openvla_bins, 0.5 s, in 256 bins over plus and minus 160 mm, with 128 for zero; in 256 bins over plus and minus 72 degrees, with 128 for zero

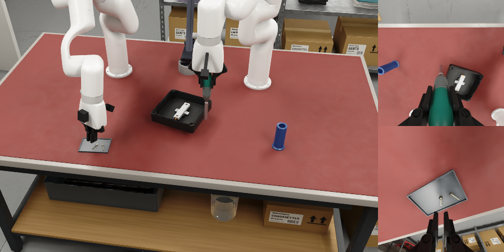R -361 34 1574, -12 86 50, 83 37 -43, 10. L 62 -157 1439, 0 77 64, -99 -10 11, 30. Camera 1869, 0 -76 -64

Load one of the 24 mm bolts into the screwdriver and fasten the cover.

128 146 144 128 128 128 31 128 128 128 128 128 128 1
